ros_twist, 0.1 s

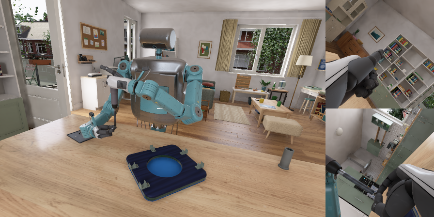R 503 -48 160, -33 90 27, 94 34 2, 0, tips 18 40 106, 19 52 108, 7 44 67. L 460 -105 393, -62 -78 6, -79 62 -4, 0, tips 65 -95 80, 22 -33 64, 5 -30 62. Base. Camera 1108 356 497, -91 -27 -30, -31 95 7

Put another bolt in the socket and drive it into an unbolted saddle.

right_twist: {linear: {x: 0.000, y: 0.000, z: 0.000}, angular: {x: 0.00, y: 0.00, z: 0.00}}
right_gripper: {position: 0.000}
right_thumb: {thumb_x: 0.000, thumb_y: 0.000, thumb_z: 0.000}
right_index: {index_x: 0.000, index_y: 0.000, index_z: 0.000}
right_middle: {middle_x: 0.000, middle_y: 0.000, middle_z: 0.000}
left_twist: {linear: {x: 0.000, y: 0.000, z: 0.000}, angular: {x: 0.00, y: 0.00, z: 0.00}}
left_gripper: {position: 0.000}
left_thumb: {thumb_x: 0.000, thumb_y: 0.000, thumb_z: 0.000}
left_index: {index_x: 0.000, index_y: 0.000, index_z: 0.000}
left_middle: {middle_x: 0.000, middle_y: 0.000, middle_z: 0.000}
cmd_vel: {linear: {x: 0.000, y: 0.000}, angular: {z: 0.00}}
